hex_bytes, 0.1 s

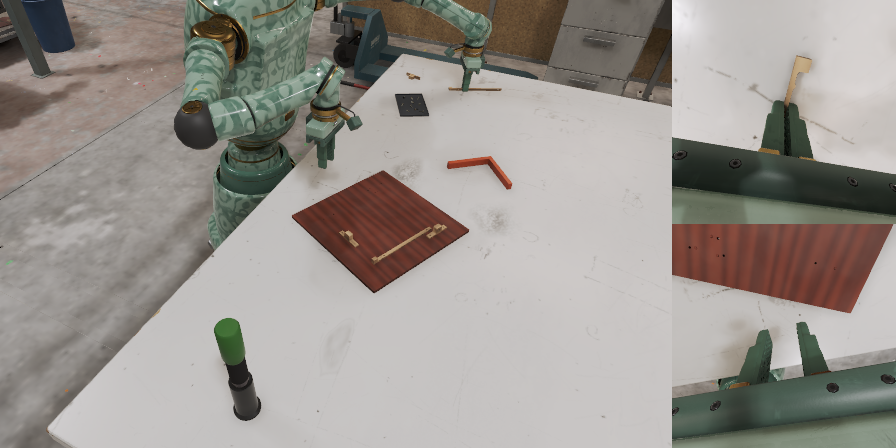R -22 670 965, 0 100 0, -44 0 -90, 28. L 463 780 1570, 0 100 -1, 2 1 100, 3. Base. Camera 792, 0 68 74, 100 0 0

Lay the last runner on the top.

800800800800800800BE5800800800800800800FFF800800800
